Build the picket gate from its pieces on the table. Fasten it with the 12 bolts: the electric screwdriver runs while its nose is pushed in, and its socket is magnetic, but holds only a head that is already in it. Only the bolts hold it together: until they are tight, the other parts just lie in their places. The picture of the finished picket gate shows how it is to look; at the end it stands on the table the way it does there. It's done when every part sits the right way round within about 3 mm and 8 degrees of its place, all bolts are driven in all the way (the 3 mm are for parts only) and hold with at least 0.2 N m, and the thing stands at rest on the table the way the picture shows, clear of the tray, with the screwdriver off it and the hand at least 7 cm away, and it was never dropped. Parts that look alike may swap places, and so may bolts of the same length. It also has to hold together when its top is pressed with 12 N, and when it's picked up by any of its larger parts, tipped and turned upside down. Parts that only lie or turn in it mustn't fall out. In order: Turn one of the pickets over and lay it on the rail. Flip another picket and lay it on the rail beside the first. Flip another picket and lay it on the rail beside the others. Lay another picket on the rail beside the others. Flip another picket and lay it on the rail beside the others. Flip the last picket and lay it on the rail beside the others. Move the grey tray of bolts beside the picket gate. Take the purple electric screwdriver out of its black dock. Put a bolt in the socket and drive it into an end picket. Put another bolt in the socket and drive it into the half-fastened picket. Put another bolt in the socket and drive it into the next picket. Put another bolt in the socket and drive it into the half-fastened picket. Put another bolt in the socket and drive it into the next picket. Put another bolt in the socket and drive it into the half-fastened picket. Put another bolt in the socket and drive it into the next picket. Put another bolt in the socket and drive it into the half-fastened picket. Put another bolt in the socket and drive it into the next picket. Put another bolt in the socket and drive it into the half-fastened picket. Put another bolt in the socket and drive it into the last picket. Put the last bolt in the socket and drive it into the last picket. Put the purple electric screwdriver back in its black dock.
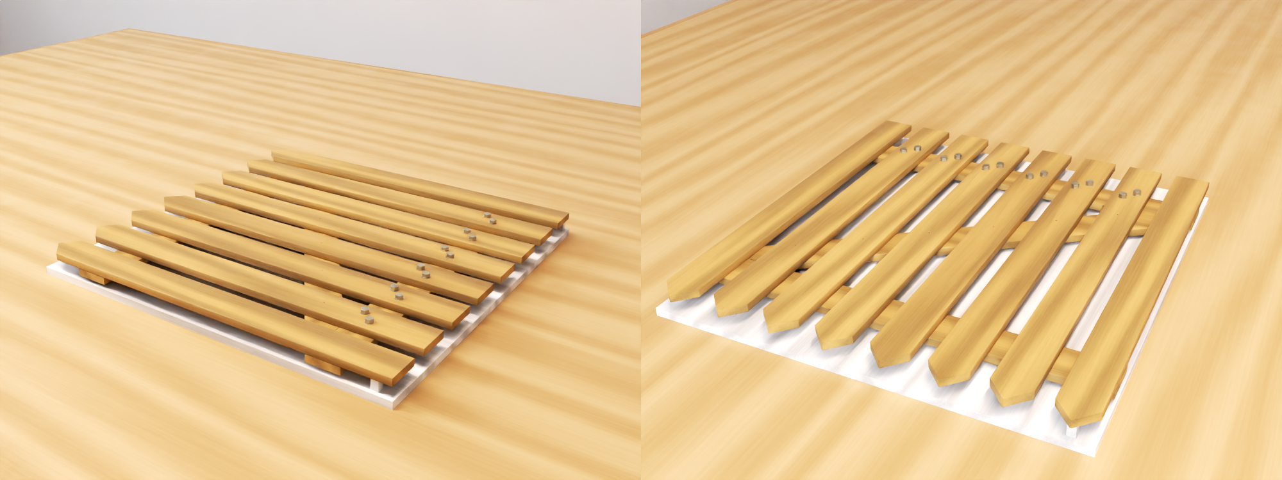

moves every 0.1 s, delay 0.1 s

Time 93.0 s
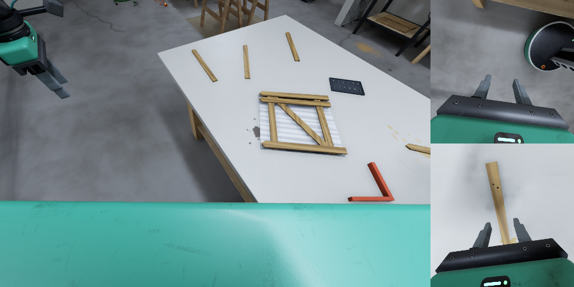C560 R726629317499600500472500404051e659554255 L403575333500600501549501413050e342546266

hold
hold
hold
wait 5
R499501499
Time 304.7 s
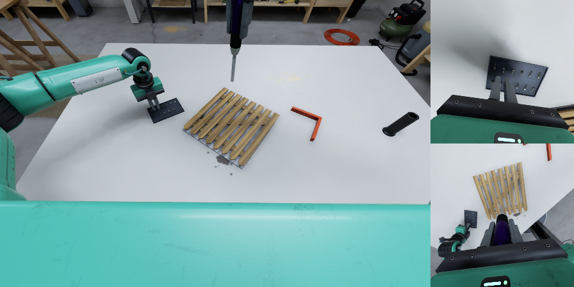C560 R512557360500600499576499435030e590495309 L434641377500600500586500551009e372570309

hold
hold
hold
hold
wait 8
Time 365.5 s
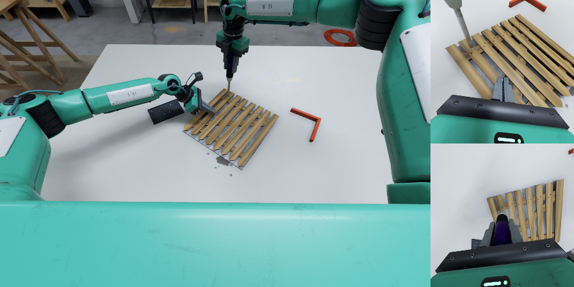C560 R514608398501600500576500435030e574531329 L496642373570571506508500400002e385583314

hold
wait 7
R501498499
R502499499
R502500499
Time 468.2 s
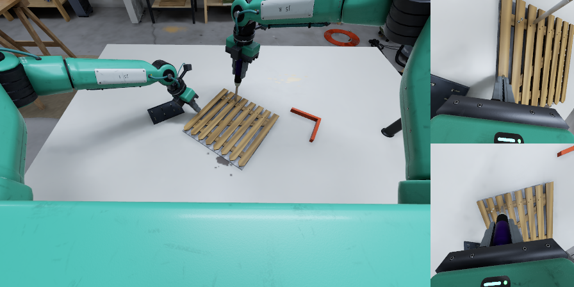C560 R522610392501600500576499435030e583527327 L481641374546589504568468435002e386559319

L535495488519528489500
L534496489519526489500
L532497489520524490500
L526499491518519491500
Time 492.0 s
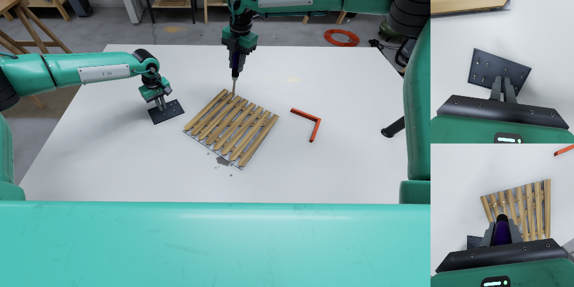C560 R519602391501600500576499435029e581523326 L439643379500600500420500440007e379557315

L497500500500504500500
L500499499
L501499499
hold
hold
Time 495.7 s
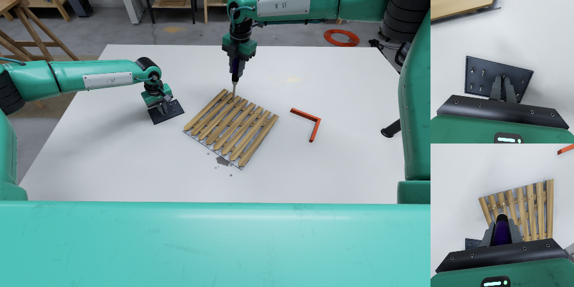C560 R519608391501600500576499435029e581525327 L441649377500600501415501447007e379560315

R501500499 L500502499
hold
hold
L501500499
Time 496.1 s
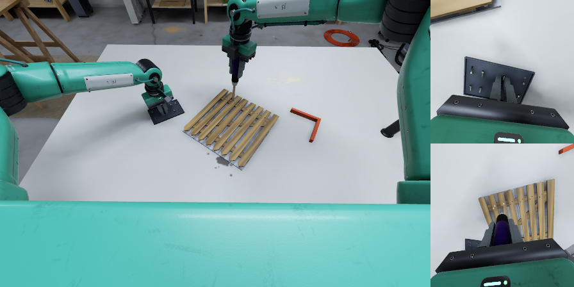C560 R519609391501600500576499435029e581526327 L441650377500600501415501447007e379561315

hold
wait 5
L501500499500500500503
R501499499 L501499499500500500503
R501500499 L501499499500500500489
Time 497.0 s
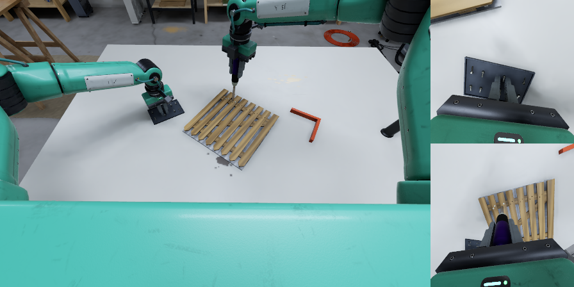C560 R519609391501600500576499435029e581526327 L441650377500600500415500447011e379561315

R501501499
R501502499
R501502499
R500501499
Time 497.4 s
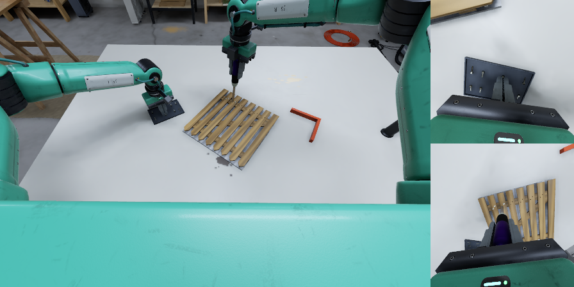C560 R519610391501600500576499435029e581527327 L441650377500600500415500447002e379561315

L501496499
L501491499
L500485499
L500482499
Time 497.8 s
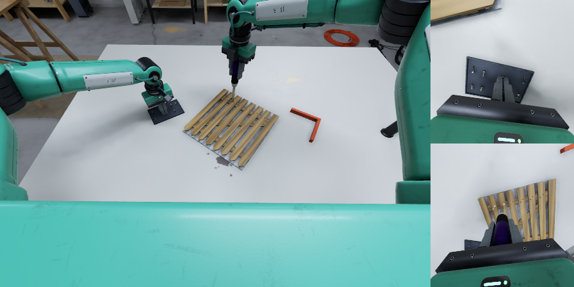C560 R519610391501600500576499435029e581527327 L441648377500600501415501447002e379561315

L500486499
L500493499
hold
hold
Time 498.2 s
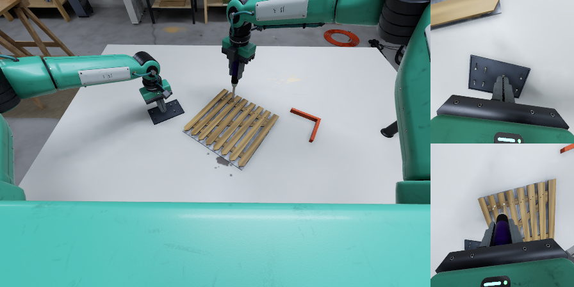C560 R519610391501600500576499435029e581527327 L441644377500600500415501447002e378558314

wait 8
L504499498500500498500
L509498498500499495500
L519497497501496488500
L531496495501494481500
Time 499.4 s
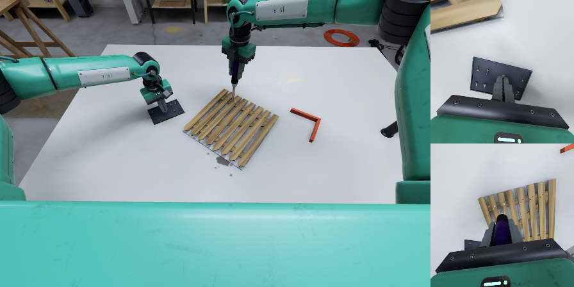C560 R519610391501600500576499435029e581527327 L443644377505600501416505446002e378559314

L541495493500492476500
L547494491499489472500e493520492
L551493491496485472500
L553493491493482473500
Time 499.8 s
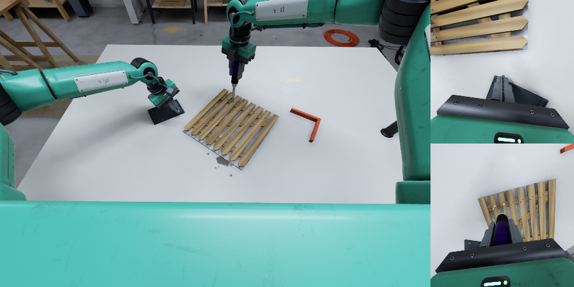C560 R519610391501600500576499435029e581527327 L460643374539592503431532435002e374565311

L554494491490480477500
L554495491486478480500
L552495491483477484500e517513510
L548496491481477488500
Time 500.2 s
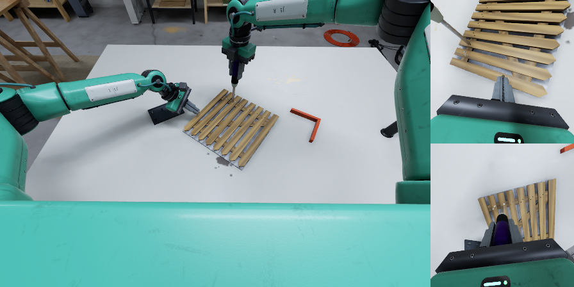C560 R519610391501600500576499435029e581527327 L483641371565576505465535413002e376574311

L543496491480478493500
L537498491480479496500
L529500493483482498500
L522503495487487499500
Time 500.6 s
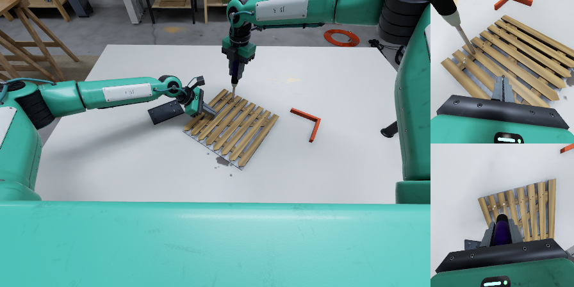C560 R519610391501600500576499435029e581527327 L499640368571571506498510401002e384575316

L513505497492492500500
L506505498497496500500
L502503498
L500501498
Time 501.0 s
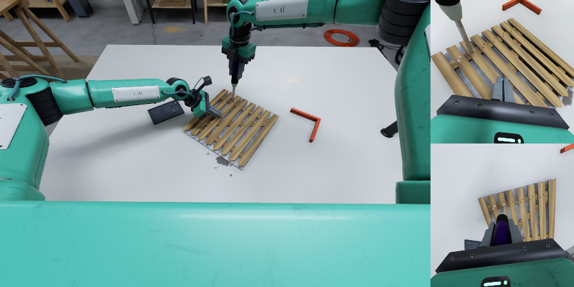C560 R519610391501600500576499435029e581527327 L504642367570571506508500400002e389574319

L500499499500500500500
L500499499
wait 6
R501500499 L500501499
R501501498 L500503498
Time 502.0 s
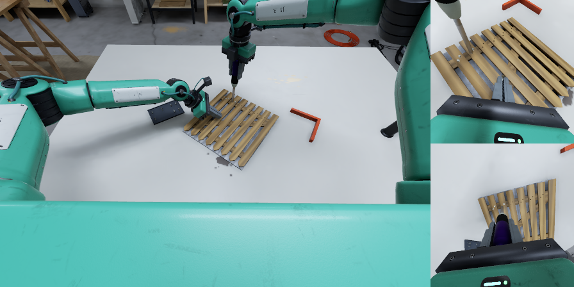C560 R519610391501600500576499435029e581527327 L504642367570571506508500400002e389575319

R501503498 L500504498
R501505499 L501504499
R501506499 L501504500
R501506499 L500503500
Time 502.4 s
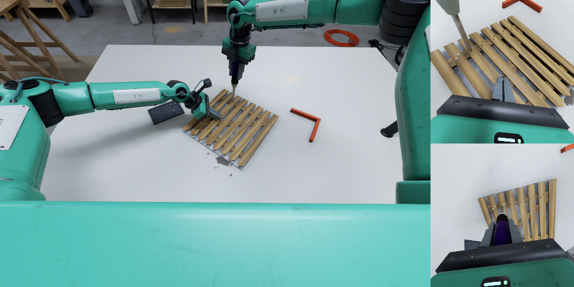C560 R519611392500600500576500435029e581527328 L504644367570571506508500400002e389576319

L500502500
R501505499 L500503499
hold
R501505499
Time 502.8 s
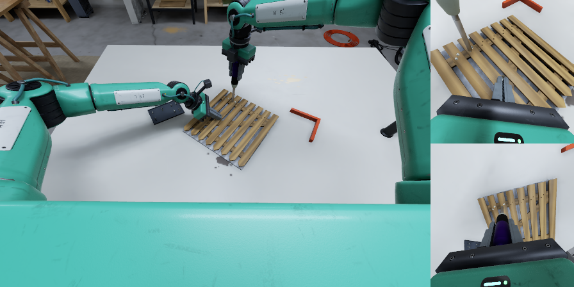C560 R519611392500600500576500435029e581528328 L504644367571570506508501400002e389577319

hold
hold
R501505499
hold
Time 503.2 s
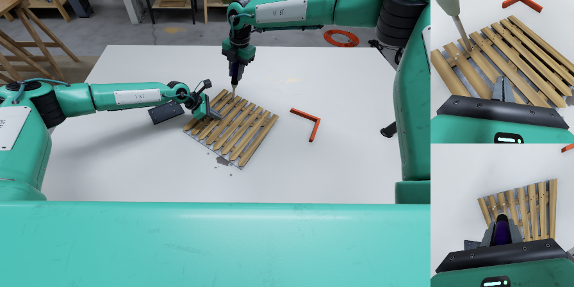C560 R519612392501600500576500435029e581528328 L504644367571570506508501400002e389577319

R501506498
hold
hold
hold
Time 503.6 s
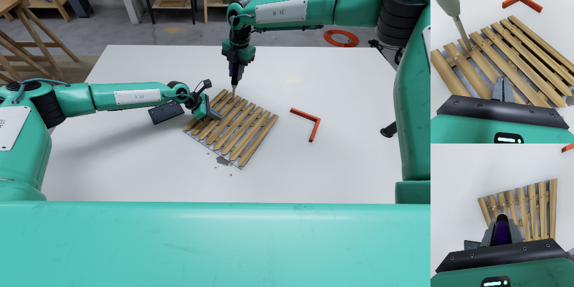C560 R519612392501600500576500435029e581528328 L504644368571570506508501400002e389577319

hold
hold
R501505499
hold
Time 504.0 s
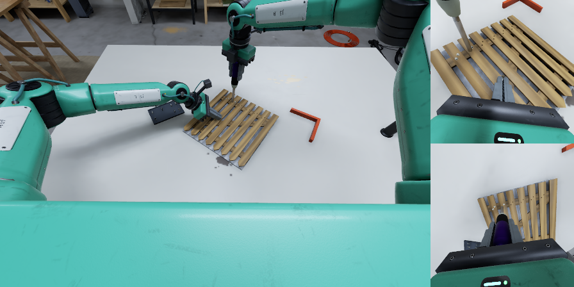C560 R519612392501600500576500435029e581528328 L504644367571570506508501400002e389577319

hold
R500505499
hold
R501505499
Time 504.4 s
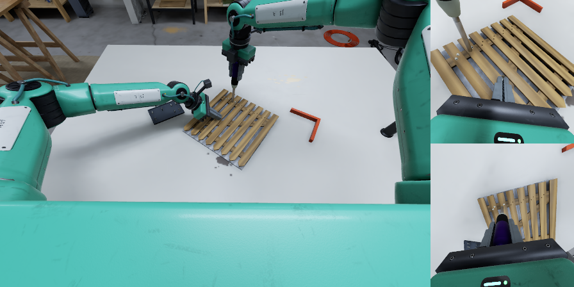C560 R519612392501600500576500435029e581528328 L504644367571570506508501400002e389577319

hold
R501505498
hold
hold
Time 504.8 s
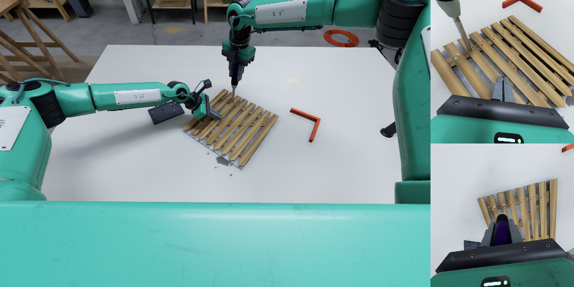C560 R519612392501600500576500435029e581528328 L504644367571570506508501400002e389577319

R501505499
hold
hold
hold
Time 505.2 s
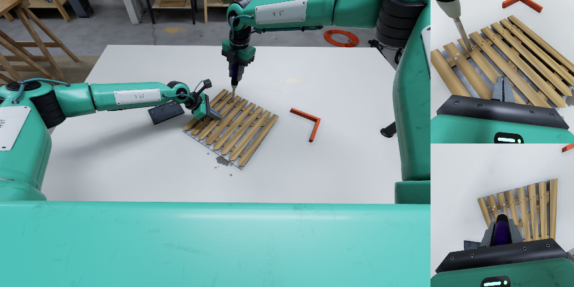C560 R519612392501600500576500435029e581528328 L504644367571570506508500400002e389577319

hold
R500505499
hold
hold
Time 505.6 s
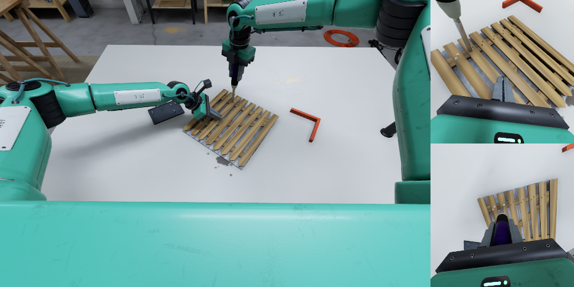C560 R519612392501600500576500435029e581528328 L504644367571570506508501400002e389577319

R501505499
hold
R501505499
hold
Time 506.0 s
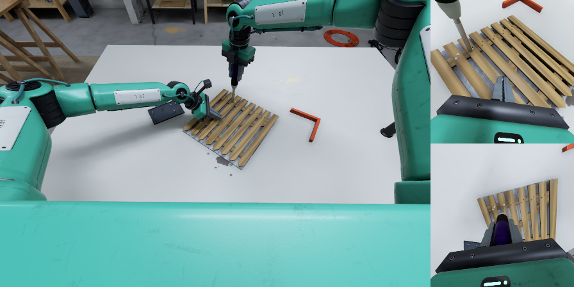C560 R519613392501600500576499435029e581528328 L504644367571570506508501400002e389577319

hold
hold
hold
hold
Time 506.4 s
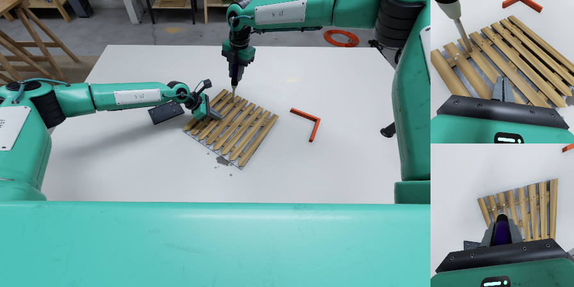C560 R519613392501600500577499436029e581529328 L504644367571570506508500400002e389577319

hold
hold
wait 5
R501504499
R501503499500498500500
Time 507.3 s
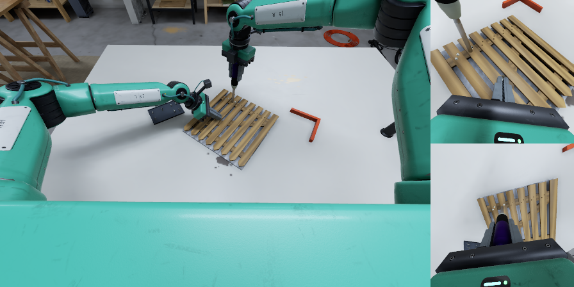C560 R519613392501600500576499435029e581529328 L504644367571570506508501400002e389577319

R501501499500496500500
R501499499500495500500
R501497499500496500500
R501496499
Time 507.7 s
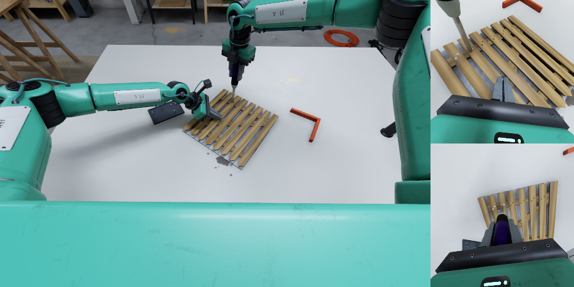C560 R519612392500600500579500439029e581528328 L504644367571570506508500400002e389577319

R501493499
R501489499
R501485498
R501486498
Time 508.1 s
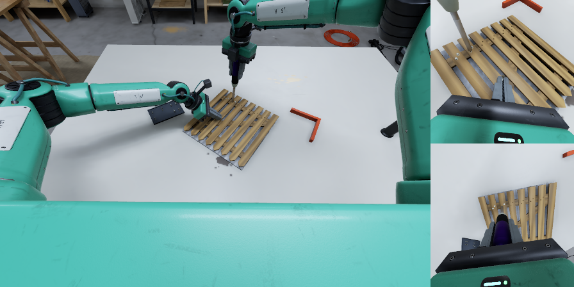C560 R519610392500600500580500440029e581527327 L504644367571570506508500400002e389576319

R501491499500499500500
hold
hold
hold
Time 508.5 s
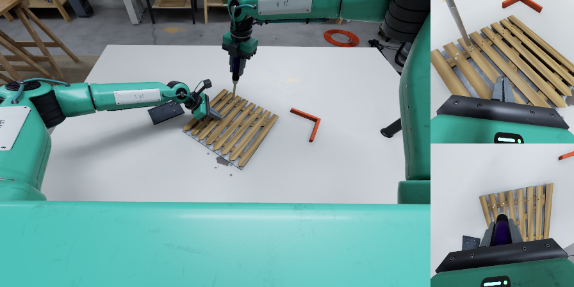C560 R519606391501600500581499441029e582526327 L504644367571570506508500400002e389576319

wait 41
R500497497500498500500 L500501499
R499494494500494500500 L500499499500500500500
R498489489500488500500 L501495498500500497500
R496484482500480500500 L503489497501500492500
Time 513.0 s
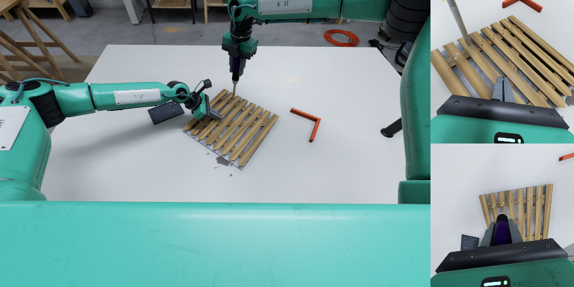C560 R519606390501600500583499444029e582525326 L504644367571570506508500400002e389576319

R495479476500472500500 L506484495501500486500
R494475472500468500500 L508481494502500480500
R494473471500466500500 L510479493502500475500
R494473470500465500500e509488491 L512477492502500472500
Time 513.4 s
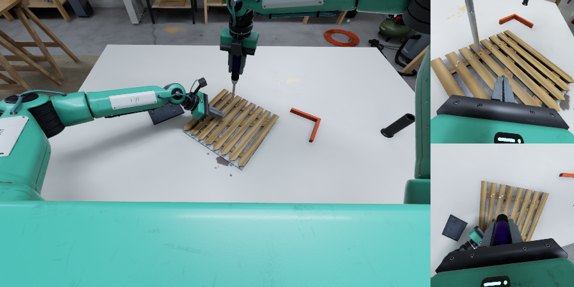C560 R517598382501600500597499478029e587521324 L506639366582556507508500400002e385585313

R494473470500464500500 L511476491502500474500
R493473470500464500500 L511476490502499479500
R493475473499466500500 L509478491502499485500
R494481475499470500500 L508485492501500491500
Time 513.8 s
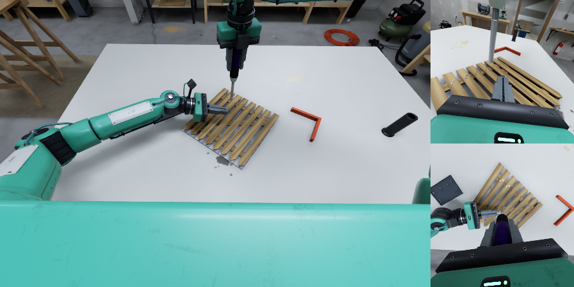C560 R514586370501600501596499529029e592514320 L511628362597525508508500400002e384604302

R496488480500476500500 L505492495
R497497486500483501500
R499503492499491501500 L501498499
R500506496499497500500 Le501498502
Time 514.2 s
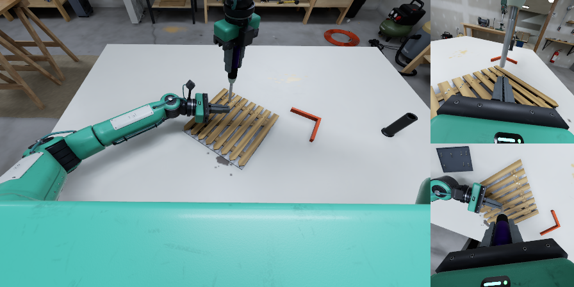C560 R512581362500600501579500561029e594513319 L513625361598517508508500400002e385609300

R500504498
hold
R500499498
hold
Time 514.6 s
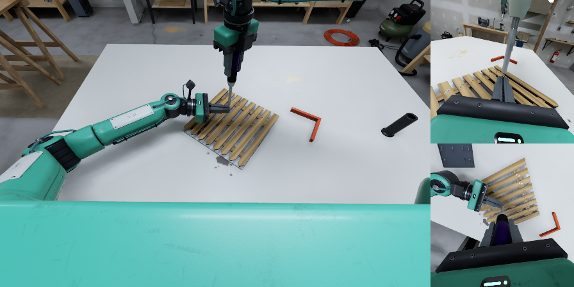C560 R512584361500600500577500563029e594515319 L513625361598517508508500400002e385608300

R500499499
hold
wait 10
R501500498
R501502498
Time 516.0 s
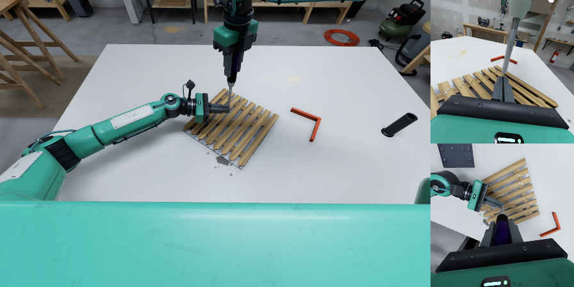C560 R512584361500600500577500563029e594515319 L513625361598517508508500400002e385608300

R502504498
R502504499
R502503499
R501501499
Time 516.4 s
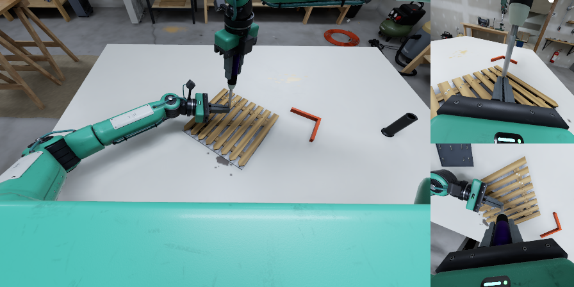C560 R512586361500600500577500563029e595516319 L513625361598517508508500400002e385608300

hold
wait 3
L500498499500500499500
hold
hold
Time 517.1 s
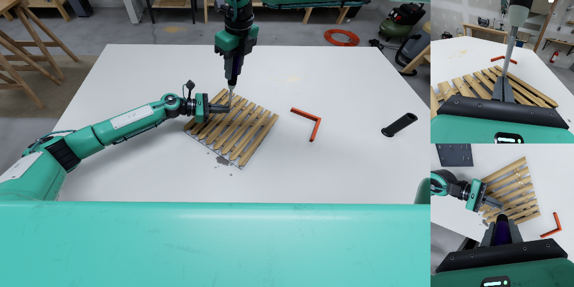C560 R513586361500600500577500563029e595516319 L513625361598516508508500400002e385608300

hold
R500499499501503500500e497497500
R500499499501509500500
R500499499500519500500
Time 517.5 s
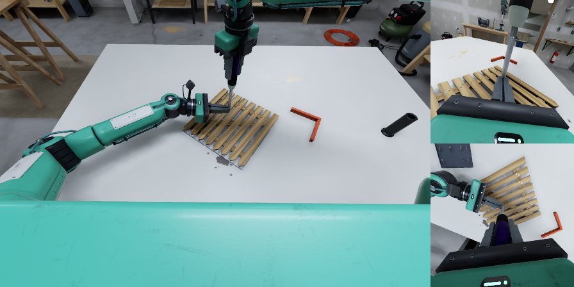C560 R512587361500600500579500561029e595515319 L513625361598516508508500400002e385608300

R500499499500530500500
R499499500500537500500
R499499499501539500500
R499499499501540500500e492489497
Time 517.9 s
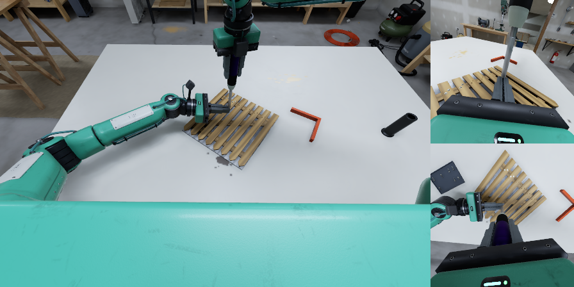C560 R512587361500600500598500521029e593513318 L513625361598516508508500400002e385609300

R500498499501540500500
R500497500500539500500
R500498500501539500500
R500498500501534500500
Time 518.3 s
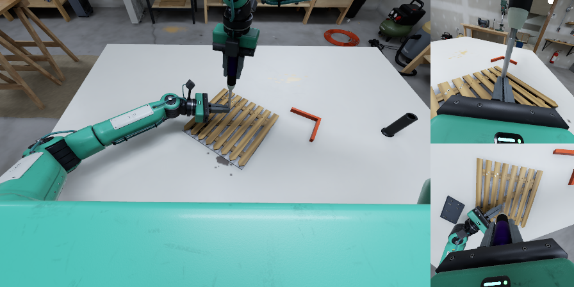C560 R512587361500600500596500471029e591508317 L513624361598516508508500400001e385608300

R500499499501527500500e493491498
R500499499501516500500
R500499499501507500500
hold
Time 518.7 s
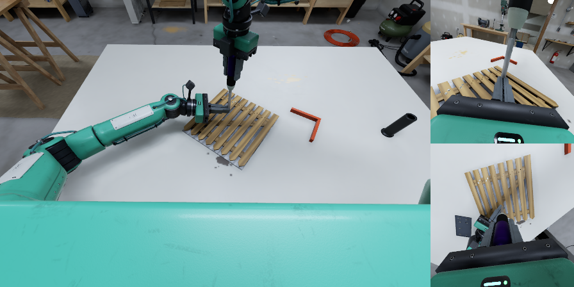C560 R512587361501600500576499436029e589505316 L513625361598516508508500400001e385609300

hold
hold
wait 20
L501500499500500500514
hold
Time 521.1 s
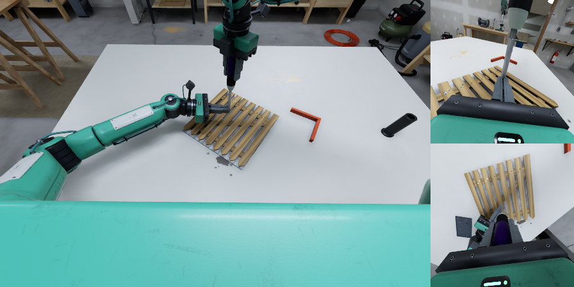C560 R512587361501600500576499435029e589505316 L513625361598516508508500400001e385609300

hold
hold
L499499498
L497498498
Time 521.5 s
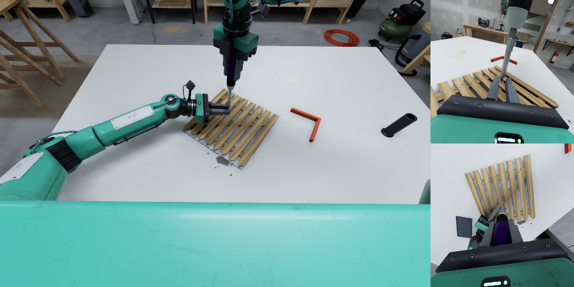C560 R512587361500600500576500435029e589505316 L513625361598516508508500400015e385609300

L492497498501500501500
R501499500 L485497499501500502500
R503500503 L478498500501500505494
R507503509 L474501501501501511500
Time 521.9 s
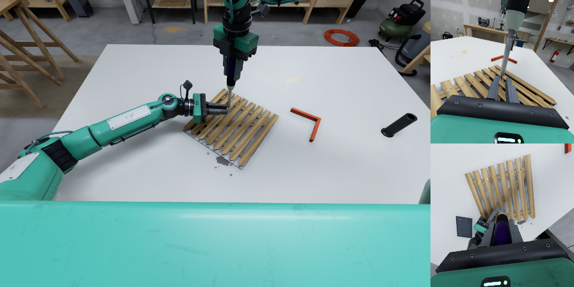C560 R512588361500600500576500435029e589505316 L509625360598517508508501400015e382607299

R513507517 L474505504501502519500
R520513527 L475508507502502527500
R525517535 L476510509503503532500
R528518538 L476512510503503534500e506435530
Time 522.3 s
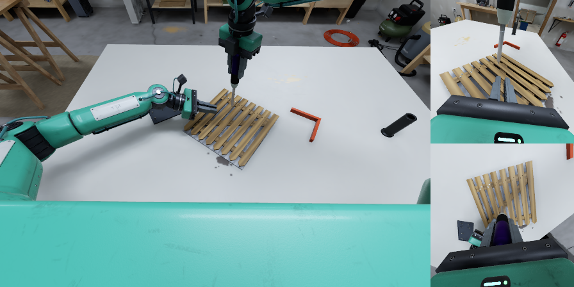C560 R516590367500600500576500435029e590509318 L500626362593536507506503400008e375591304

R526517536 L475512511503504535500
R521515529 L473511511504507534500
R514513520 L470510512505510533500
R508508510 L467509512506515531500
